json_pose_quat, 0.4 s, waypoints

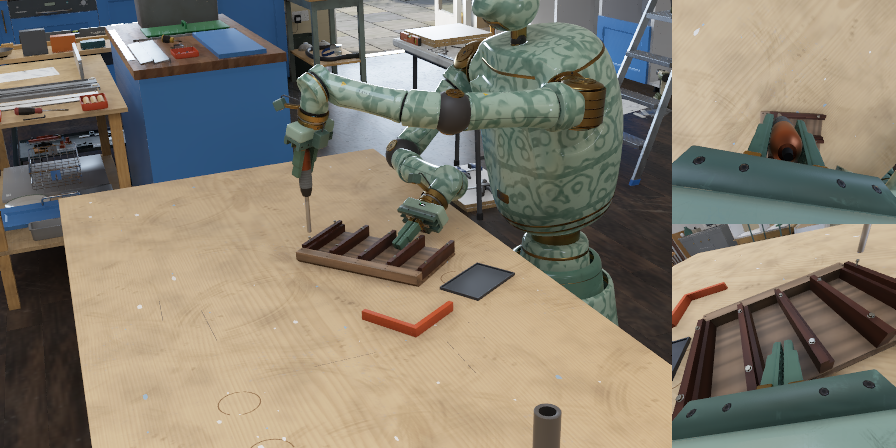R 499 126 783, 80 38 -46, 43 -90 -1, 3. L 694 41 972, 15 -26 -95, -86 -50 0, 30. Base. Camera 1199 1855 1598, -28 -88 -38, -94 32 -6
{"right": {"position": [0.499, 0.126, 0.783], "rotation": [0.117, -0.833, -0.187, -0.507], "gripper": 0.003}, "left": {"position": [0.694, 0.041, 0.972], "rotation": [0.076, 0.856, -0.493, 0.133], "gripper": 0.030}, "base": [0.000, 0.000, 0.000]}

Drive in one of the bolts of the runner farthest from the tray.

{"right": {"position": [0.498, 0.125, 0.779], "rotation": [0.116, -0.837, -0.187, -0.502], "gripper": 0.007}, "left": {"position": [0.696, 0.041, 0.964], "gripper": 0.020}}
